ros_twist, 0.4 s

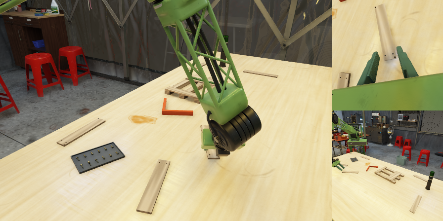R 947 -61 37, 15 67 -73, 97 -23 -1, 45. Base. Camera 644 -669 506, 21 87 -45, 97 -23 0

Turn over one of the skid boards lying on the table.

twist: {linear: {x: -0.001, y: -0.002, z: -0.030}, angular: {x: 0.00, y: 0.00, z: 0.00}}
gripper: {position: 0.045}
cmd_vel: {linear: {x: 0.000, y: 0.000}, angular: {z: 0.000}}
